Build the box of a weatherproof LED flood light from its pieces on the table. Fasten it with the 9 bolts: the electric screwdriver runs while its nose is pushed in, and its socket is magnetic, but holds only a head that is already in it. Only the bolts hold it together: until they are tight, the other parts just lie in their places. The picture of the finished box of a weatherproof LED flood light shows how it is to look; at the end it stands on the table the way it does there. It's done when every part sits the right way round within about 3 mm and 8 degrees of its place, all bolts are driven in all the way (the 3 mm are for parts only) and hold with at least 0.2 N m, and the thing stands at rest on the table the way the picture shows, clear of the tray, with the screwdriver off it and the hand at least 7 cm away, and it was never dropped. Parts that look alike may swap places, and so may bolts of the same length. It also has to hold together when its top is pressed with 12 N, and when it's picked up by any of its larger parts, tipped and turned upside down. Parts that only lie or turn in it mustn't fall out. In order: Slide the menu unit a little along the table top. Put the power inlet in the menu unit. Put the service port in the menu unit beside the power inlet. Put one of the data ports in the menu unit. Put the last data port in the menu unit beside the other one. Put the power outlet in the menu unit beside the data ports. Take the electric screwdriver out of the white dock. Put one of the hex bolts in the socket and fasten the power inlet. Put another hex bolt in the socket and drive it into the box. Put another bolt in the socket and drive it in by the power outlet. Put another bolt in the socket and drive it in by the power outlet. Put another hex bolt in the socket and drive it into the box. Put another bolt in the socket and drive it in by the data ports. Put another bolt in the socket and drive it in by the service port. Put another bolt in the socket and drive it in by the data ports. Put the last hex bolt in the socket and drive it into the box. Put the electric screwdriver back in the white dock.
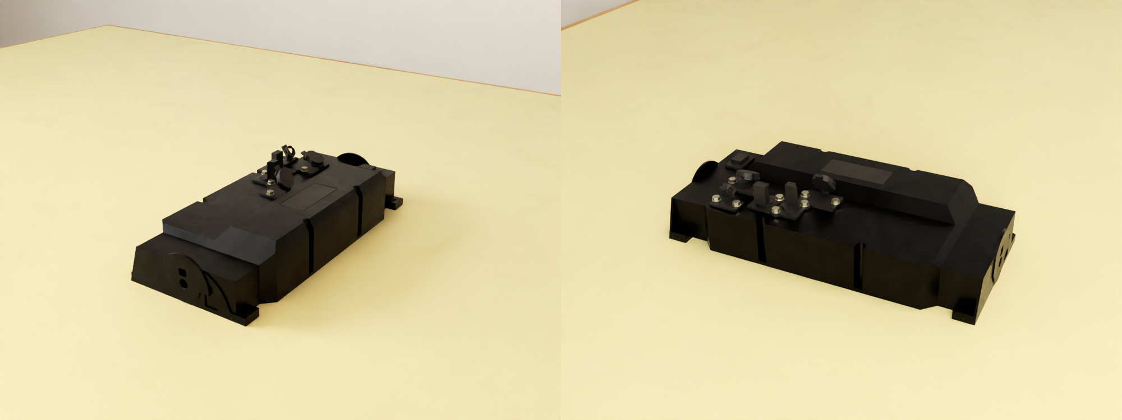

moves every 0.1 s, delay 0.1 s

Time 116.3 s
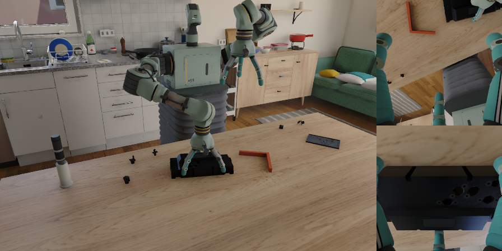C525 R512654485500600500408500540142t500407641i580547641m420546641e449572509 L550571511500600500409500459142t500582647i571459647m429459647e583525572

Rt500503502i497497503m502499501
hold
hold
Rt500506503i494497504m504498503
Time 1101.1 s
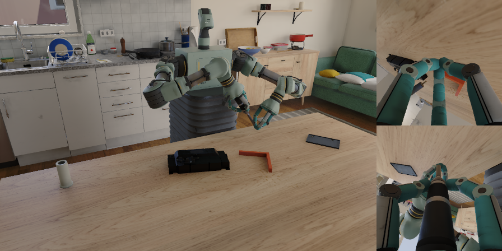C525 R562611540553582522459503591023t500477645i518509645m485507644e466588518 L583641553447581477575558533000t500506647i504496646m496497646e651613623

Rt502523488
Rt502523488
Rt502523488
Rt502523488m514490490
Rt502523488
Rt502523488
Rt502523488
Rt502523488
Rt502523488
Rt502523488
Rt502523488
Rt502523488
Rt502523488
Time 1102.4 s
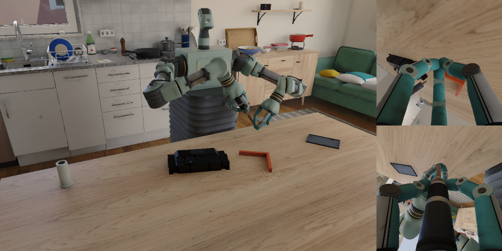C525 R562611540553582522459503591023t500477645i518509645m485507644e466588518 L583641553447581477575558533000t500506647i504496646m496497646e651613623

Rt502523488
Rt502523488
Rt502523488
Rt502523488
Rt502523488
Rt502523488
R497495499500500501500t502523488
R494492497500501502500t502523488
R485489491501503504500t502523488
R476488485501505506500t502523488
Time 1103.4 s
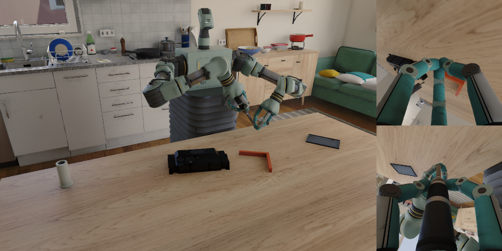C525 R561610539552583521459502591023t500477645i518509645m485507644e466587518 L583641553447581477575558533000t500506647i504496646m496497646e651613623

R465490477502508509500t502523488 L498499500
R458494472502510511500t502523488 L497498499499501500500
R453497468502511512500t502523488 L491496493497505501500
R452498467501511512500t502523488 L484492487494509503500
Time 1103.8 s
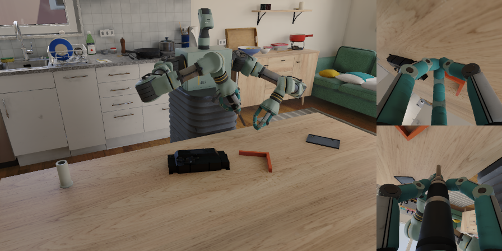C525 R549608531545587519468496595023t500477645i518509645m485507644e458582518 L583641552447581477575558532000t500506647i504496646m496497646e651613623

R452498466501511512500t502523488 L474489477490515504500t500487492i486510489m516510489
R452499465501512512500t502523488 L466485470486520506500t500498497i497503496m504503496
R452500465500513513500t502523488 L460483465482523506500t500507499i507497500m494497500
R452501465500513513500t502523488 L457482464480524507500t500502500i503499501m497499500
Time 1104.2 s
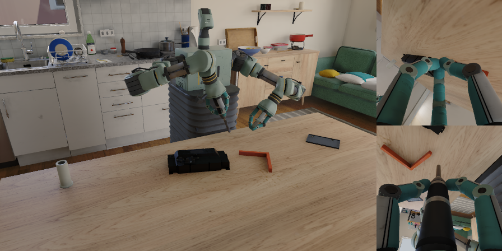C525 R532608518535593515482491598023t500477645i518509645m485507643e447577521 L574638544438575478575565511000t500508647i505497646m495497646e647615615

R452501465499512512500t502523488 L455482464478524507500t500508500i509495501m491495500
R453501466499512512500t502523488 L455482464478523508500t500510501i510494501m490494501
R453500467499512512500t502523488 L456481464477521508500i509495500
R453499467498513512500t502523488 L456481463476520508500t500501500i502499500m498498500
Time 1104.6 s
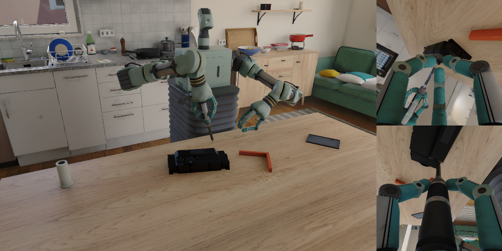C525 R515610506523597510498490599023t500477645i518509645m485507643e439572524 L558632531426564480567569473017t500517647i514492646m486492646e638617602

R454498467498513511500t502523488 L457481463475519508500t500506500i507497500m494496500
R454498466497513511500t502523488 L457482463474518508500t500507500i506497500m494496500
R457500467497512511500t502523488 L458482464473517508500
R460502470497511510500t502523488 L458482464472516509500t500501500i502499500m498499500
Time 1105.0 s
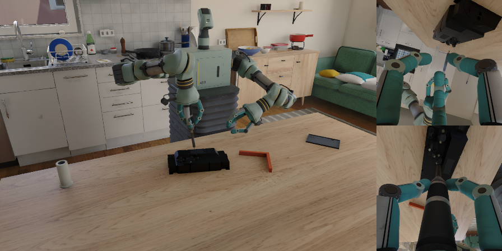C525 R499610494511599506515492599023t500477645i518509645m485507643e434568527 L543625518416551481551562440031t500524647i520489646m480488646e625617589

R470506477497509508500t502523488 L458481464472515509500t500506500i506496500m493497500
R481510485498506505500t502523488 L458482463472513509500m494497500
R491511493t502523488 L458481463471512509500
R496510498t502523488 L458482464470511509500t500501500i502499500m499499500
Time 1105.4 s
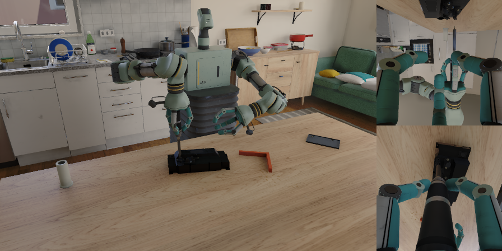C525 R489613485503600503525496597023t500477645i518509645m485507643e433566528 L528619505408535483532542415044t500530647i525485646m474485647e610617579

R499505501t502523488 L459482466470509509500t500504500i504498500m496498500
Rt502523488 L460482470472508508500
Rt502524487 L467485477477505507500
R501498502t502524487 L476488484483503505500
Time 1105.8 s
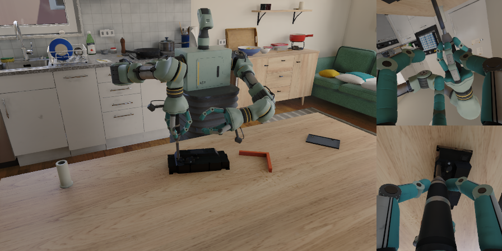C525 R488616485503600503526497597023t500477645i518509645m485507643e432568528 L514613492403520485518514403052t500534647i529483646m471483647e592612570

Rt502523488 L487494492490501503500
Rt502523488
Rt502523488 L500498501498500500500
Rt502523488
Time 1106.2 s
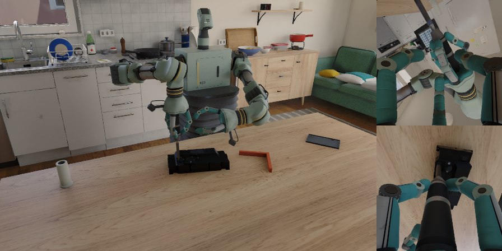C525 R488616485503600503526497597023t500477645i518509645m485507643e432568528 L509611489402515485515503401053t500535647i530483646m470483647e582608567

Rt502524487m514490491
Rt502524487 L500498503
Rt502523488
Rt502523488
Rt502523488
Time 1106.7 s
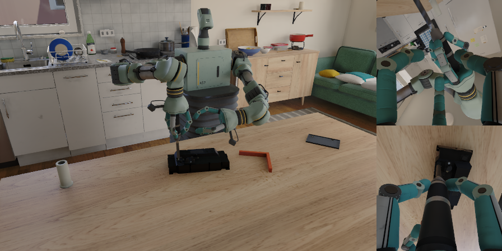C525 R488616485503600503526497597023t500477645i518509645m485507643e432568528 L509611489402515485515502401053t500535647i530483646m470483647e582608567

Rt502524488
Rt502524487
Rt502523488
Rt502523488
Rt502523488
Rt502523488
Rt502523488
Rt502523488
Rt502523488
Rt502523488
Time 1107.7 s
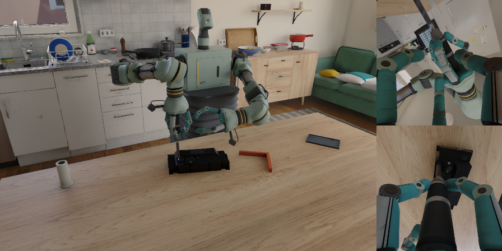C525 R488616485503600503526497597023t500477645i518509645m485507643e432568528 L509611489402515485515502401053t500535647i530483646m470483647e582608567

Rt502523488
Rt502523488
Rt502523488
Rt502523488
Rt502523488
Rt502523488
Rt502523488
Rt502523488
Rt502523488
Rt502523488
Rt502523488
Rt502523488
Rt502523488
Rt502523488
Rt502523488
Rt502523488
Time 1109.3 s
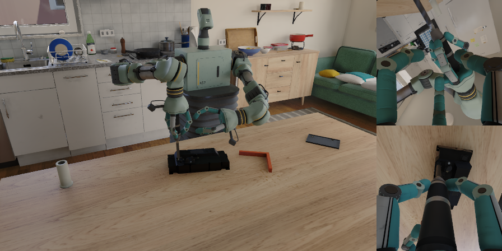C525 R488616485503600503526497597023t500477645i518509645m485507643e432568528 L509611489402515485515502401053t500535647i530483646m470483647e582608567

Rt502523488
Rt502523488
Rt502523488
Rt502523488
Rt502523488
Rt502523488
Rt502523488
Rt502523488
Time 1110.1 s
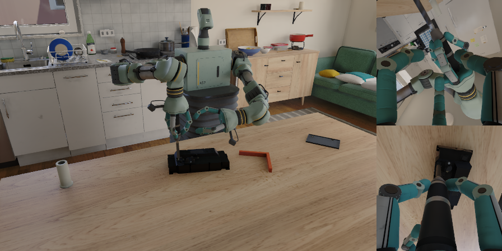C525 R488616485503600503526497597023t500477645i518509645m485507643e432568528 L509611489402515485515502401053t500535647i530483646m470483647e582608567

Rt502523488
Rt502523488i476480482
Rt502523488
Rt502523488
Rt502523488
Rt502523488
Rt502523488
Rt502523488
Rt502523488
Rt502523488
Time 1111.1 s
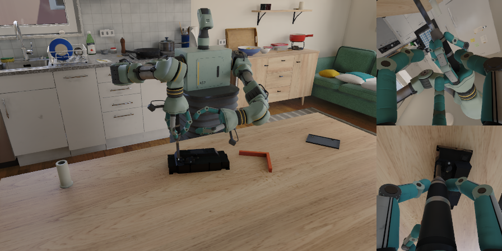C525 R488616485503600503526497597023t500477645i518509645m485507643e432568528 L509611489402515485515502401053t500535647i530483646m470483647e582608567

Rt502523488
Rt502523488
Rt502523488
Rt502523488
Rt502523488
Rt502523488
Rt502523488
Rt502523488
Rt502523488
Rt502523488
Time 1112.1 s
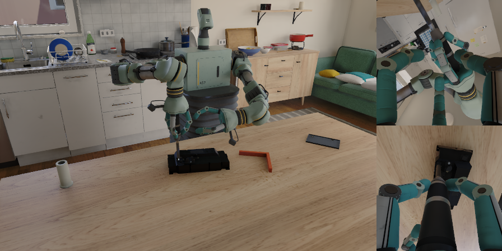C525 R488616485503600503526497597023t500477645i518509645m485507643e432568528 L509611489402515485515502401053t500535647i530483646m470483647e582608567

Rt502523488
Rt502523488
R499499502t502523488
R498501501t502523488
R498503501t502523488
R500505501t502523488
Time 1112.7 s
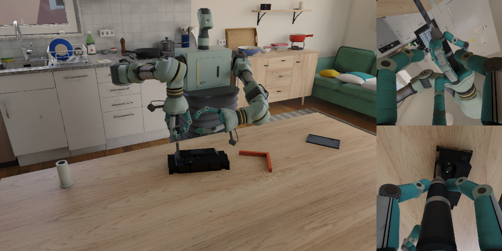C525 R488616485503600503526497597023t500477645i518509645m485507643e432568528 L509611489402515485515502401053t500535647i530483646m470483647e582608567

R501505502t502523488
R501505502t502523488
R501503503t502523488
R501503503t502523488
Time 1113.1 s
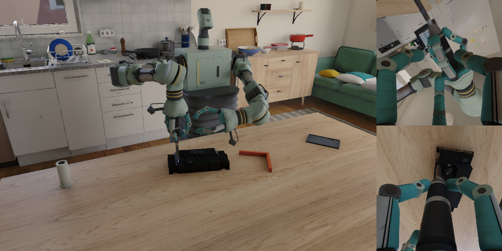C525 R488619485503600503525497597023t500477645i518509645m485507643e432569528 L509611489402515485515502401053t500535647i530483646m470483647e582608567

Rt502523488
R502500503t502523488
Rt502523488
Rt502523488
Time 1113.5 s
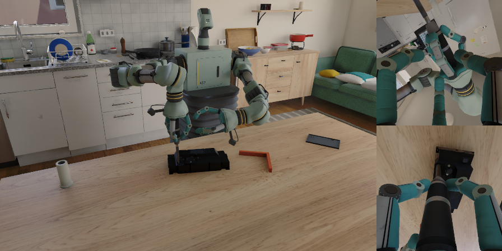C525 R488620485503600503526497597023t500477645i518509645m485507643e431570528 L509611489402515485515502401053t500535647i530483646m470483647e582608567

Rt502523488
Rt502523488
Rt502523488
Rt502523488
Rt502523488
Rt502523488
R501498501t502523488
Rt502523488
Rt502523488
Rt502523488
Rt502523488
Rt502523488
Rt502523488
Rt502523488
Rt502523488
R500499500t502523488
R501502500t502523488
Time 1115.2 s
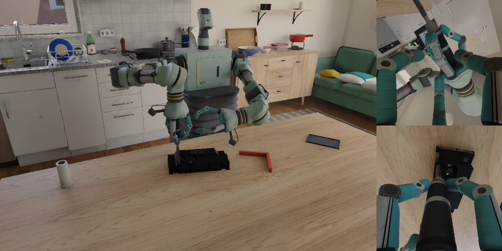C525 R488620485503600503526497597023t500477645i518509645m485507643e432570528 L509611489402515485515502401053t500535647i530483646m470483647e582608567

R501503500t502523488
R501502502t502523488
R500497502t502523488
Rt502523488
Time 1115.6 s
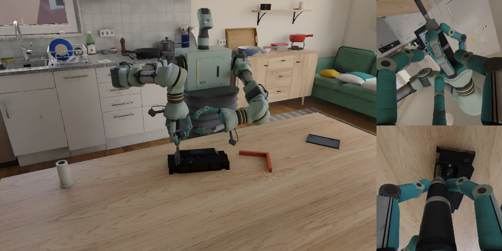C525 R488621485503600502526497597023t500477645i518509645m485507643e432571527 L509611489402515485515502401053t500535647i530483646m470483647e582608567

Rt502523488
Rt502523488
Rt502523488
Rt502523488
Rt502523488
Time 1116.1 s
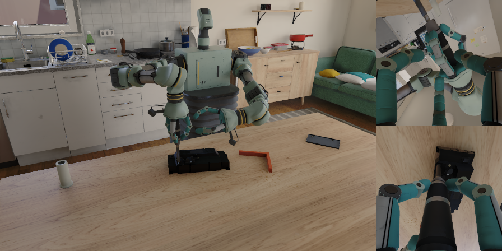C525 R488621485503600503526497597023t500477645i518509645m485507643e432571528 L509611489402515485515502401053t500535647i530483646m470483647e582608567

Rt502523488
Rt502523488
R501496502t502523488
Rt502523488
Rt502523488
Rt502523488
Rt502523488
Rt502523488
Rt502523488
Rt502523488m514491491
Rt502523488
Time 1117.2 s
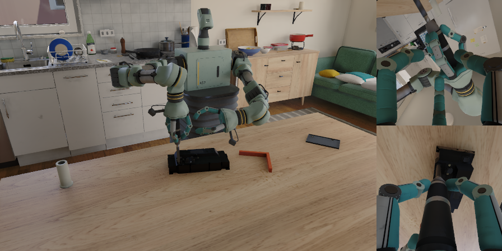C525 R488620485503600503526497597023t500477645i518509645m485507643e432570528 L509611489402515485515502401053t500535647i530483646m470483647e582608567

Rt502523488
Rt502523488
Rt502523488
Rt502523488
Rt502523488
Rt502523488
Rt502523488
Rt502523488
Rt502523488
Rt502523488
Rt502523488
Rt502523488
Rt502523488
Rt502523488
Rt502523488
Rt502523488
Rt502523488
Rt502523488
Rt502523488
Rt502523488
Rt502523488
Rt502523488
Rt502523488
Rt502523488
Rt502523488
Rt502523488
Rt502523488
Rt502523488
Rt502523488
Rt502523488
Rt502523488
Rt502523488
Rt502523488
Rt502523488
R500499502t502523488
R500501502t502523488
R499502502t502523488
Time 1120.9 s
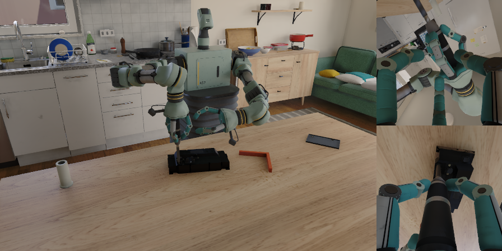C525 R488620485503600503526497597023t500477645i518509645m485507643e432570528 L509611489402515485515502401053t500535647i530483646m470483647e582608567

R500501501t502523488
R501500501t502523488
R501499501t502524487
R501499501t502524488
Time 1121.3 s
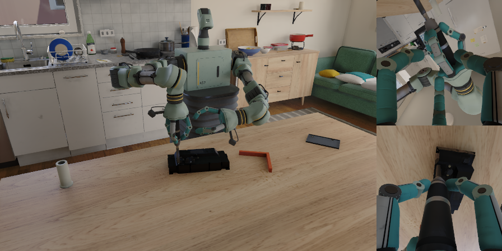C525 R488622485503600503526497597023t500477645i518509645m485507644e431571528 L509611489402515485515502401053t500535647i530483646m470483647e582608567

R501499501t502523488
Rt502523488
R500500502t502523488
Rt502523488
R500501502t502523488
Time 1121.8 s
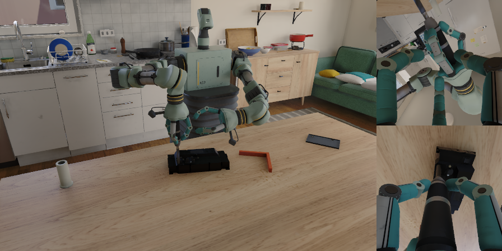C525 R488622485503600503526497597023t500478645i518509645m485507643e432571527 L509611489402515485515502401053t500535647i530483646m470483647e582608567

R500498501t502523488
Rt502523488
Rt502523488
Rt502523487
R501498502t502524487
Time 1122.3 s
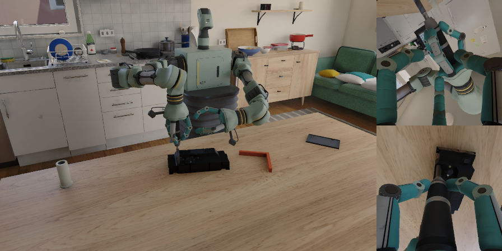C525 R488622485503600503526497597023t500478645i518509645m485507644e432571528 L509611489402515485515502401053t500535647i530483646m470483647e582608567

Rt502523488
Rt502523488
Rt502523488
Rt502523488
Rt502523488
Rt502523488
Rt502523488
Rt502523488i476481482
Rt502523488
Rt502523488
Rt502523488
Rt502523488
Rt502523488 Le503491498
Rt502523488 Le506487497
Rt502523488 Le508485497
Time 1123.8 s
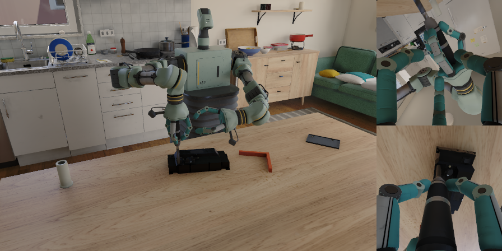C525 R488622485503600503526497597023t500478645i518509645m485507644e432571527 L509611489402515485515502401053t500535647i530483646m470483647e583607567

Rt502523488 Le506486497
Rt502523488 Le505486497
Rt502523488 Le503485497
Rt502523488 L499498503
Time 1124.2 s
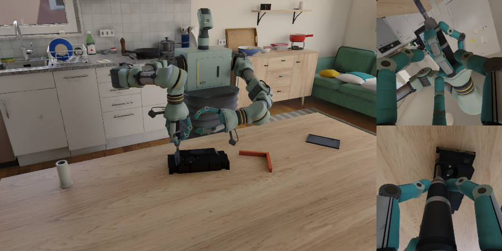C525 R488622485503600503526497597023t500478645i518509645m485507644e432571528 L509611489402515485515502401053t500535647i530483646m470483647e586603566

Rt502523488 L496498503
Rt502523488 L489498503
Rt502523488m515491491 L481499502
Rt502523488 L474500501
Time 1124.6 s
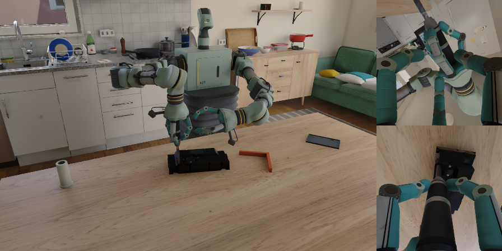C525 R488622485503600503526497597023t500478645i518509645m485507644e432571527 L507611489402515485515502401053t500535647i530483646m470483647e587600565

Rt502523488 L469501499
Rt502523488 L468502498
Rt502523488 L470502498
Rt502523488 L473503501500500500500e461488497
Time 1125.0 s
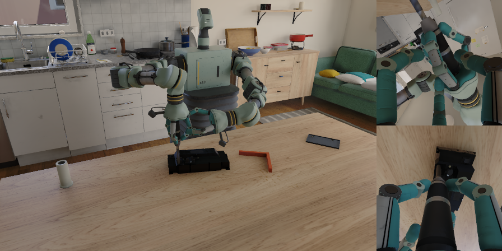C525 R488622485503600503526497597023t500478645i518509645m485507644e432571527 L497612488402515486515502401053t500535647i530483646m470483647e577599564

Rt502523488 L479502502e468485498
Rt502523488 L487501502
Rt502524488 L494499501
Rt502523488 L497498503500499500500
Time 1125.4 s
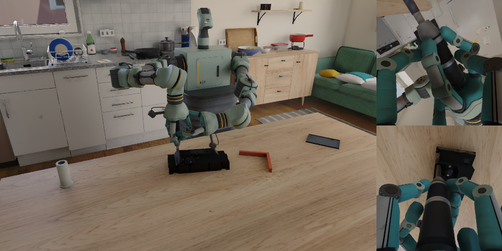C525 R488622485503600503526497597023t500478645i518509645m485507644e432571527 L489613487402515486515502401053t500535647i530483646m470483647e566595563

Rt502523488
Rt502523488
Rt502523488 Lt500498500m501500500
Rt502523488 Lt500496499i496502499m504502499
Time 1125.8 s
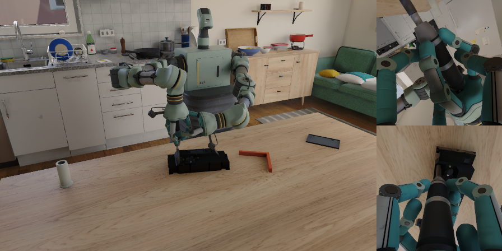C525 R488622485503600503525497597023t500478645i518509645m485507644e431571528 L489613486402515485515502401053t500534647i530483646m470483647e565595563

Rt502523488 Lt500488496i486508495m514508495
Rt502523488 Lt500480492i476514489m524514489
Rt502523488 Lt500481492i477513489m523514489
Rt502523488 Lt500504502i507497504m494498504
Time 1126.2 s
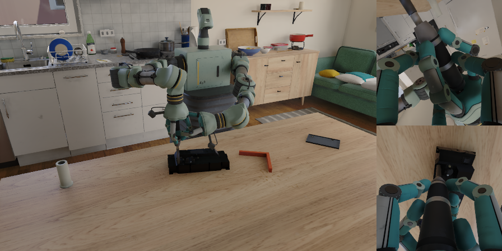C525 R488622485503600502526497597023t500478645i518509645m485507644e432571527 L488613486402515485515503401034t500529645i520488643m480487643e565595563

Rt502524487 Lm494500505
Rt502523488 L501497505i512497505m495501505
Rt502523488 L500497505t500501500m500503502
Rt502523488 L500497504t500498499i499501500m499502500
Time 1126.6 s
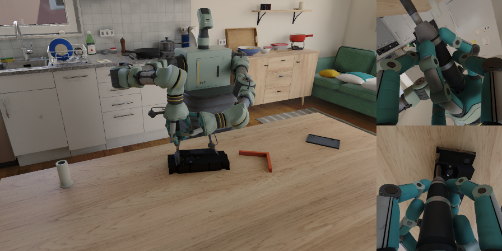C525 R488622485503600503526497597023t500478645i518509645m485507644e432571527 L488613486402515485515502401040t500532647i524486646m481487646e565595563

Rt502523488 L500497504t500487496i486509494m511508494
Rt502523488 Lt500479492i475515487m521514486
Rt502523488 Lt500475489i471517483m527517481
Rt502523488i476480482 Lt500475489i480514487m523517483
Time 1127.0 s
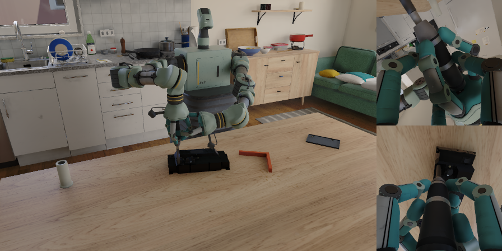C525 R488622485503600503526497597023t500478645i518509645m485507644e432571527 L488613486402515485515503401030t500529646i517488644m485488645e565595563

Rt502524487 L501498505t500473488i487515491m516517488
Rt502524487 Li491515493m509517492
Rt502523488 Li492516493m508518492
Rt502523488 Lt500474488i492517492m508519491
